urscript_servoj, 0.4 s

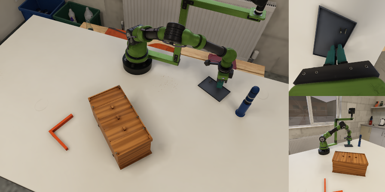R joints -54 52 52 95 -67 63 12, 1 474 28, -1 7 -100, -100 -8 0, 10. Camera 871 370 1014, -54 -20 -82, -36 93 1
servoj([-0.9379, 0.9021, 0.9139, 1.6634, -1.1641, 1.1018, 0.2135])
rq_move(228)

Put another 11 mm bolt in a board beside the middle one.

servoj([-0.9447, 0.9121, 0.8934, 1.6870, -1.1726, 1.0712, 0.2656])
